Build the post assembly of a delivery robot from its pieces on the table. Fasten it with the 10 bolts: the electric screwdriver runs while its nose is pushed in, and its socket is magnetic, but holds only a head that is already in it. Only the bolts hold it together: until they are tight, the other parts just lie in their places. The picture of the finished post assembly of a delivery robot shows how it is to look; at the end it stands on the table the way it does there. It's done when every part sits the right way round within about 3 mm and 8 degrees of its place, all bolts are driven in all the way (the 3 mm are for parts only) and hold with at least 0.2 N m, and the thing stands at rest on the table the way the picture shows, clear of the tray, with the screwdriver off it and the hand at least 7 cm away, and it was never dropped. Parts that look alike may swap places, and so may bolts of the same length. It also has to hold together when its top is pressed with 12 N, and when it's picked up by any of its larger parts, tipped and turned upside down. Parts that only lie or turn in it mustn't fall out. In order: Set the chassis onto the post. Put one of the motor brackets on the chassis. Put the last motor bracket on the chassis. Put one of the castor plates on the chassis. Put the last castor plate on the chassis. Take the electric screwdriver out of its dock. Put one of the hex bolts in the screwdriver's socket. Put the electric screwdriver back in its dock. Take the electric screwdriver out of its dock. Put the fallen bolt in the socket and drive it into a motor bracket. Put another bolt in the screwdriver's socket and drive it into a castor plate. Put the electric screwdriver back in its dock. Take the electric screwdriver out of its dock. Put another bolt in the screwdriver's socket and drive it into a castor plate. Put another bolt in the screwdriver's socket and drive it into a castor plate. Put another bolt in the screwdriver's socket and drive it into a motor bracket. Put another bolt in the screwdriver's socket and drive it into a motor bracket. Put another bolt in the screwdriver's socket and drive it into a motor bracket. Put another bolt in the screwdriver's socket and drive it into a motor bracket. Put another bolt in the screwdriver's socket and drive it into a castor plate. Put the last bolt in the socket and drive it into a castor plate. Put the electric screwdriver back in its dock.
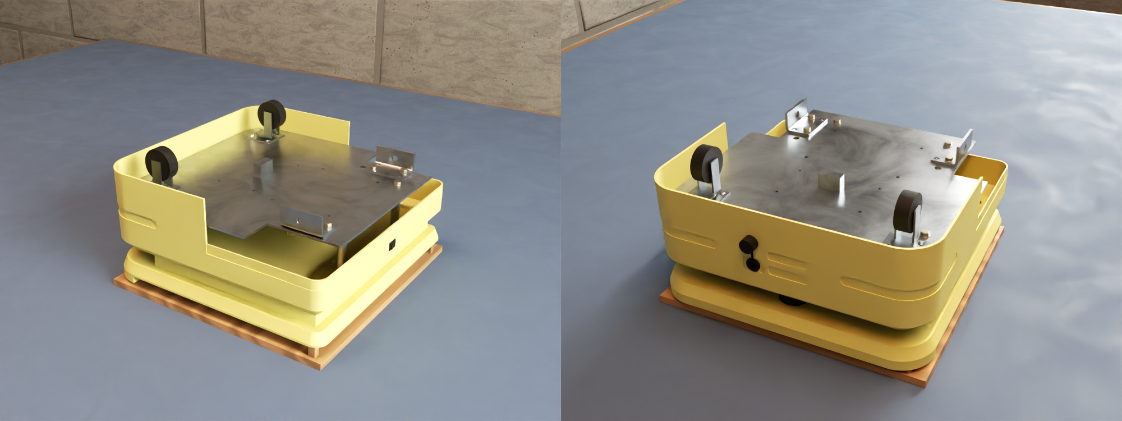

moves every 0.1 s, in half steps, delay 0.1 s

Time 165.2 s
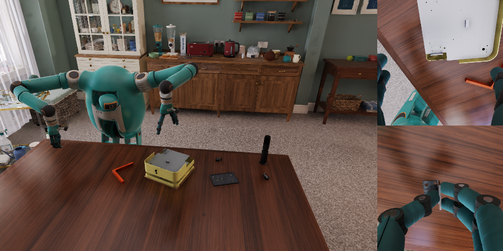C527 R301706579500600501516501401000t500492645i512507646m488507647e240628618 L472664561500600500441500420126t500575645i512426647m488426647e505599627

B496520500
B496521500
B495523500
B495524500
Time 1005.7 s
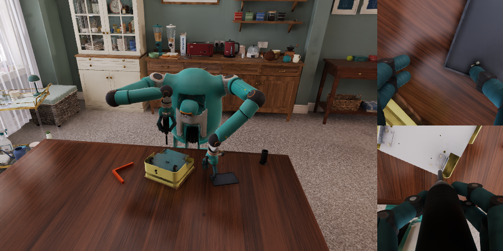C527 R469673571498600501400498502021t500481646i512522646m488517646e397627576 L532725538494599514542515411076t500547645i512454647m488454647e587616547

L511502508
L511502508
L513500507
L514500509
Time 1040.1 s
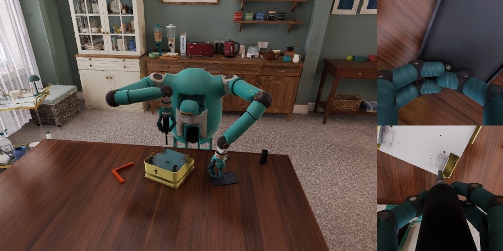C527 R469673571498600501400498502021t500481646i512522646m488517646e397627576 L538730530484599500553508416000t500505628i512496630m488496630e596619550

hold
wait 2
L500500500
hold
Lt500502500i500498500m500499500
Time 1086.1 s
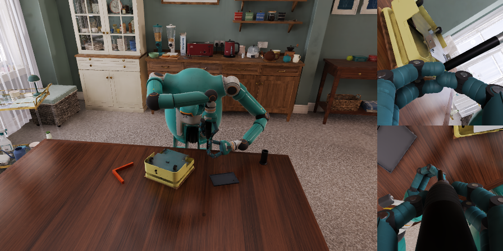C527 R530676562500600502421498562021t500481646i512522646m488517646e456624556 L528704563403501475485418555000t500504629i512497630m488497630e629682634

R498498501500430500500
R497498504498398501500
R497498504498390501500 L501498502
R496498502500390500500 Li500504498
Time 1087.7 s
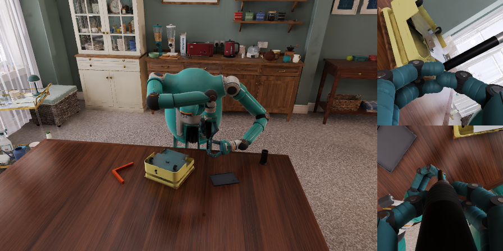C527 R530676562500600502421498562021t500481646i512522646m488517646e456624556 L528704563403501475485418555000t500504629i512496631m488497630e629682634

R499500503500428500500 Lt500493495i500507496m500506497
R498500505498398501500 L500498500t500497498i500503498m500502499
R496500505498404501500 Lt500498499
R496500502500446500500 Li500502499
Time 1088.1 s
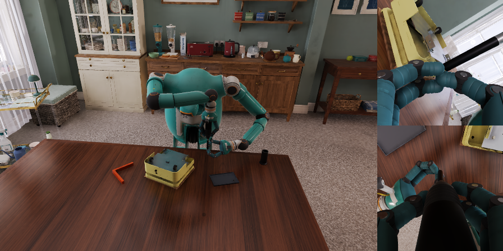C527 R530676563499600501401499517021t500481646i512522646m488517646e456623556 L528703563403501475485418555000t500504629i512496631m488497630e629682634

R498500501500484500500 Lt500498498i500503498
R500500500500498500500
Lt500497498
Lt500496497i500504497m500503498
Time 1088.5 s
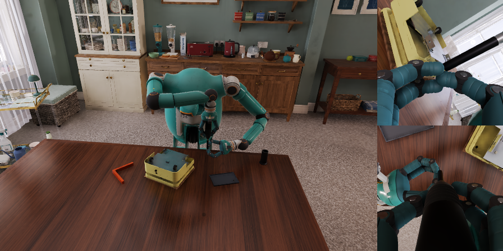C527 R530676563499600501400499501021t500481646i512522646m488517646e456623556 L528703563403501475485418555000t500504629i512496631m488497630e629682634

Lt500497498i500503498m500503499
Lt500498498m500502499
Lt500499499
L500502500i500502499m500501499
L500508500
L501514502
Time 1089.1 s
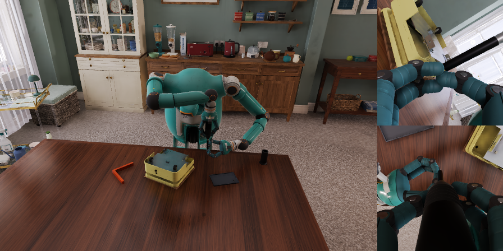C527 R530676563499600501400499501021t500481646i512522646m488517646e456623556 L528704563403501475485418555000t500504629i512496631m488497630e629682634

L501518502
L501514502
L500506500
Lm500501500
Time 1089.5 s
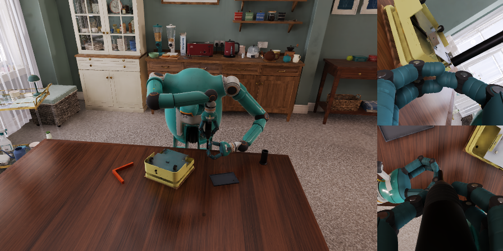C527 R530676563499600501400499501021t500481646i512522646m488517646e456623556 L529707563403501475485418555000t500504629i512497630m488496630e627683635

hold
Lt500499500
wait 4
Lt500500499
hold
hold
Lt500499500
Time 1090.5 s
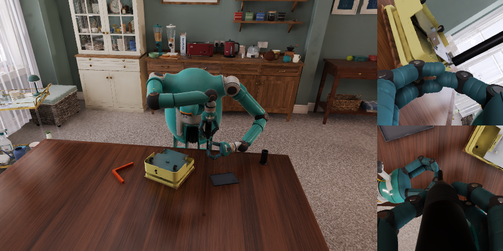C527 R530676563499600501400499501021t500481646i512522646m488517646e456623556 L528707563403501475485418555000t500505629i512497630m488496630e627683635

R500496500 L504500503
R500492500 L511502503t500502500i500497500m500498500
R500482500 L522504507499502498500t500505500i500494500m500495500
R498466501 L531508516495510496500t500507500i500493501m500493500
R495450498 L522510520491522491500
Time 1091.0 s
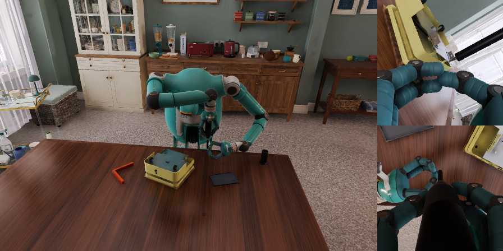C527 R530674563499600501400499501021t500481646i512522646m488517646e456622556 L531707564403502476485418555000t500507629i512495630m488495630e628682636

R484436495e485454501 L482508518486536485500m500497500
R461440486e463444503 L451506514480546479500
R434470477 L452502511477548473500i500499500
R416496471 L464498509477546469500
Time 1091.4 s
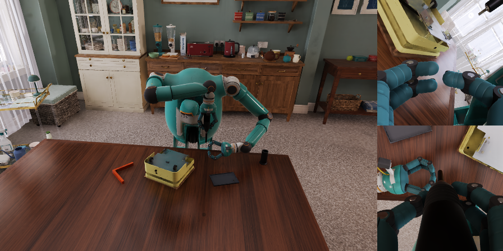C527 R526662562499600501400499501021t500481646i512522646m488517646e452613556 L528709568401511500492426566005t500512629i512490631m488490630e631679624

R409506468 L480496506476544467500
R409504468 L495494496475542464500
R409506468 L511496486474538462500
R411506467 L523496475474534462500
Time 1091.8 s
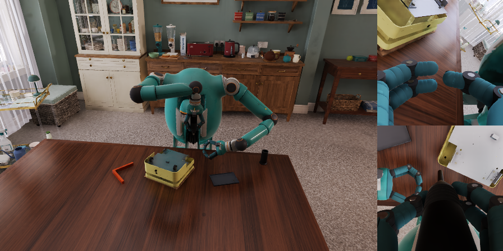C527 R506663555499600501400499501021t500481646i512522646m488517646e433615558 L524709570411538527500441580005t500512629i512490631m488490630e631671602

R409504468 L535496464473532460500
R409504468 L544494455472530458500
R411508467 L551496447472528458500
R413508466 L557500440470524459500
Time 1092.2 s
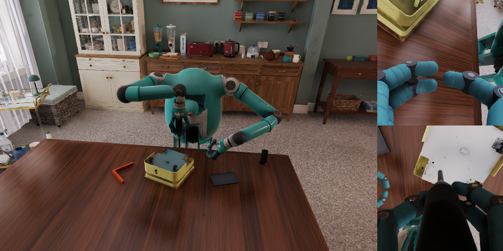C527 R486664547499600501400499501021t500481646i512522646m488517646e415617564 L532709563436568535505458591005t500512629i512490631m488490630e630659585

R411506467 L560506438472518463500
R409506468 L560512438476514465500
R409506468 L559520436476512467500
R416508471 L556524438477510469500
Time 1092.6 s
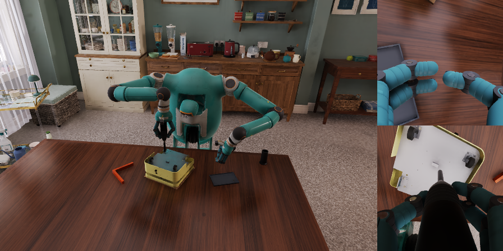C527 R466667540499600502400499501021t500481646i512522646m488516646e401618573 L546711549463589526510475596005t500512629i512490631m488490630e627650577

R429514476 L556524438477508469500
R448522482 L555524436476506472500
R475530490 L553524437477506473500e490488485
R492532497 L545520443481504476500
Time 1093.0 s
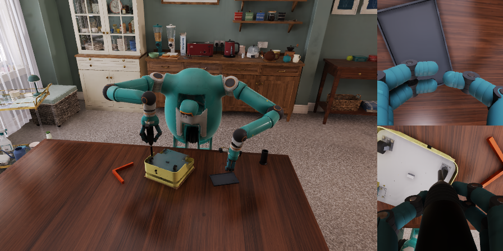C527 R450670535499600502400499501021t500481646i512522646m488516646e393620580 L559717534486598512512490599005t500512629i512489631m488489630e625648573

R499524498 L533514459485502483500
R500514500 L519508477490502489500
L509504491
hold
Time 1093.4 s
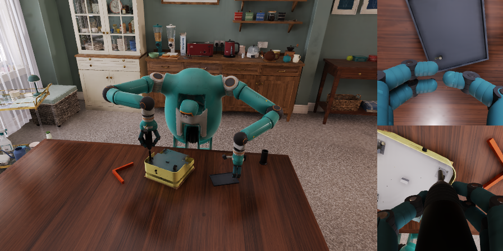C527 R449676534498600501400498501021t500481646i512522646m488516646e392622580 L567720524500600501514499599005t500512629i512489631m488489630e623647571

R502498499
hold
R500498500
hold
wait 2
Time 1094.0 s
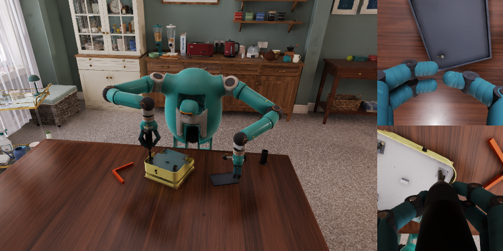C527 R449676534498600501400498501021t500481646i512522646m488516646e392622580 L567720524500600500514500599005t500512629i512489631m488489630e623647571

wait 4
R500502500
R500508500
R501514502
R503518501
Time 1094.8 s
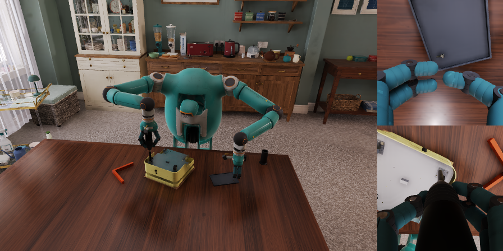C527 R449678534498600501400498501021t500481646i512522646m488516646e392623580 L567720524500600500514500599005t500512629i512489631m488489630e623647571

R502518499
R500514500
R498506501
R498502501
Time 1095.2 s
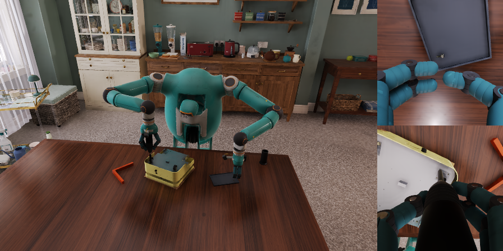C527 R449681534498600501400498501021t500481646i512522646m488516646e392625580 L567720524500600501514500599005t500512629i512489631m488489630e623647571

hold
hold
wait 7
R501498502
hold
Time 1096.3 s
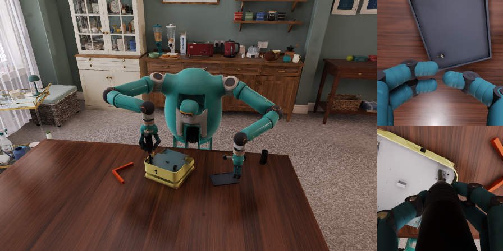C527 R449682534498600501400498501021t500481646i512522646m488516646e392625580 L567720524500600500514500599005t500512629i512489631m488489630e623647571

R499498503
hold
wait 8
R500500500
R500504500
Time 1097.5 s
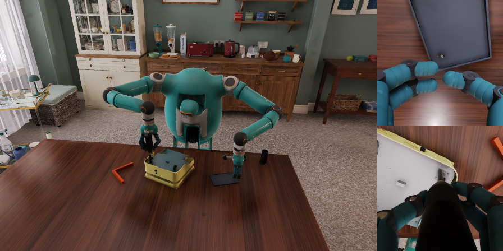C527 R449682535498600501400498501021t500481646i512522646m488516646e392625581 L567720524500600500514500599005t500512629i512489631m488489630e623647571

R500506500
hold
hold
hold
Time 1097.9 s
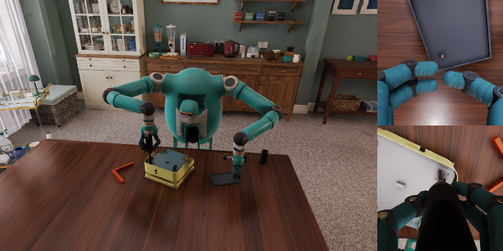C527 R449683534498600501400498501021t500481646i512522646m488516646e392626581 L567720524500600500514500599005t500512629i512489631m488489630e623647571

hold
R500500500
R500504500
R500508500
R501512502
R501512502
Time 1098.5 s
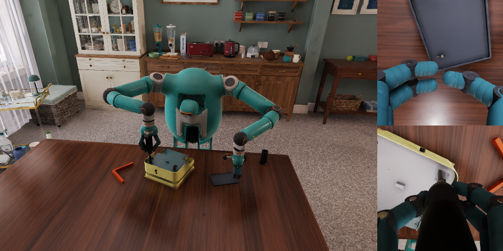C527 R449684534498600501400498501021t500481646i512522646m488516646e392626581 L567720524500600500514500599005t500512629i512489631m488489630e623647571

hold
hold
R499508503
hold
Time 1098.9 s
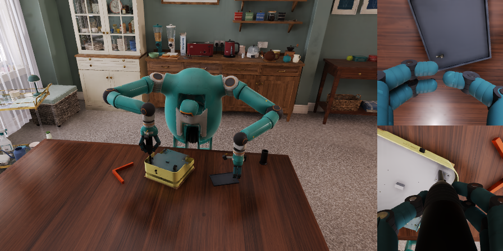C527 R449684534498600501400498501021t500481645i512522646m488516646e392626581 L567720524500600501514499599005t500512629i512489631m488489630e623647571

R499510503
hold
hold
R497508504
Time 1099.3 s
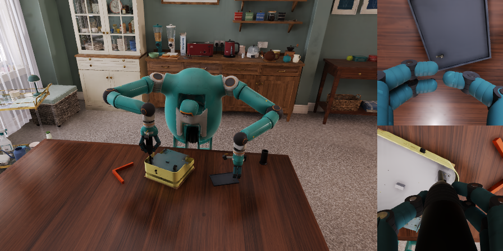C527 R449684534499600501400498501021t500481645i512522646m488516646e392626581 L567720524500600501514499599005t500512629i512489631m488489630e623647571

R499508503
L499498498
R499510503
hold
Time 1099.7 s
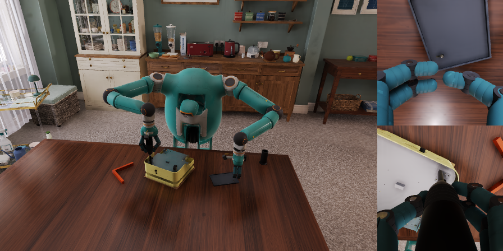C527 R449685535499600501400499501021t500481645i512522646m488516646e392627581 L567720524500600500514500599005t500512629i512489631m488489630e623647571

hold
hold
hold
R499510503
